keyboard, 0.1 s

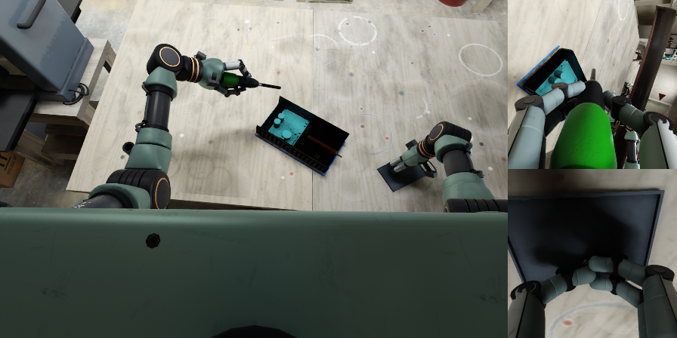R 509 822 327, -6 100 4, -90 -4 -44, 0, tips 0 -5 128, 12 5 130, -12 4 130. L -31 591 510, 77 56 29, 51 -82 24, 20, tips 0 19 144, 12 -16 146, -12 -20 146. Base. Camera 830, 0 93 36, 100 0 0

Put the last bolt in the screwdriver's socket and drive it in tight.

R> r9 w1 L> x15
